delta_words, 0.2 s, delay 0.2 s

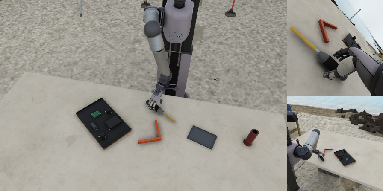R 70 1089 858, 5 100 -5, -70 0 -71, 60, tips 12 4 105, 18 75 105, 3 79 105, -11 75 102. Base. Camera 1125, -1 76 65, 100 1 0

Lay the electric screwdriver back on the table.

R left 1 up 30 away 2 tipaway 3 ccw 1 tipleft 3 open 1t500499500i500501500m500498499r500501500 B500500500
